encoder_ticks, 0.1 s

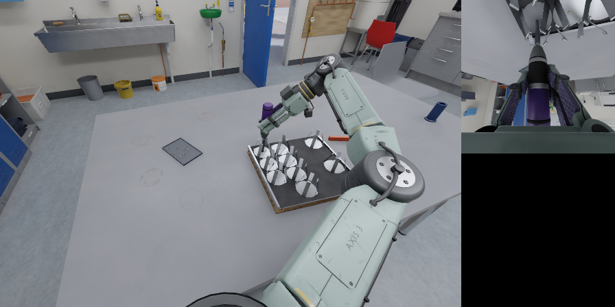R joints 55 95 -79 54 -47 98 100, 814 -146 163, 2 70 -71, -100 4 1, 32. Torso joints 570. Base. Camera 238 -4 547, 74 -3 -67, -4 -100 0
2679,3128,1148,2663,1509,3160,3182,32,570,0,0,2048

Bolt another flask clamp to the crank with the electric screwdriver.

2671,3120,1145,2647,1508,3163,3173,20,570,0,0,2048
